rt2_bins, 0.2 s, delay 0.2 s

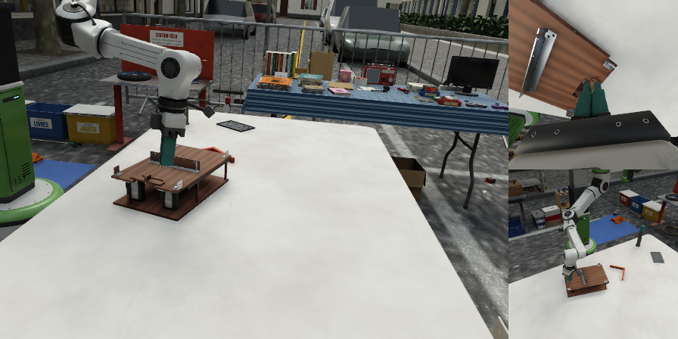R 741 -468 902, -10 -6 -99, 52 -86 1, 6. Base. Camera 1058 -1394 1266, -10 93 -36, 99 13 7

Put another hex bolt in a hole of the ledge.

0 128 128 125 128 128 128 255 128 128 128
